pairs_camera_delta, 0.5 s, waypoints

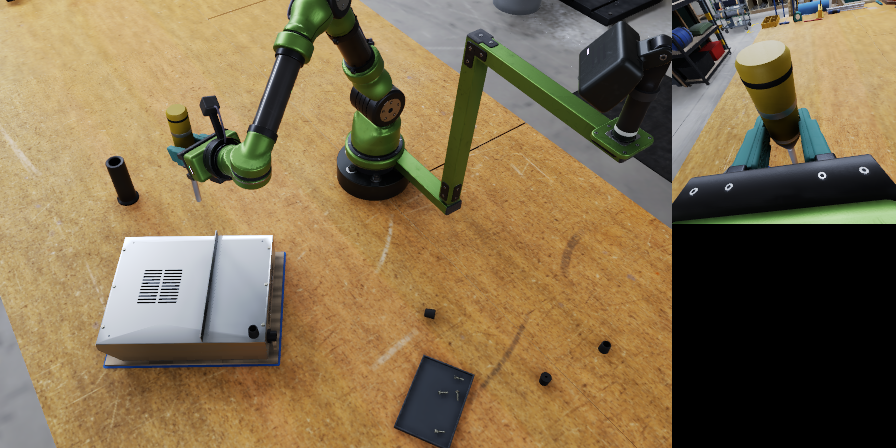R -268 -136 1089, -64 -22 74, 71 -53 46, 36. Camera 997, -1 -66 -75

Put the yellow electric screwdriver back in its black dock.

position x=-174 y=-86 z=+67 rotation rx=+0.0 ry=+0.1 rz=+0.8 grip=-36
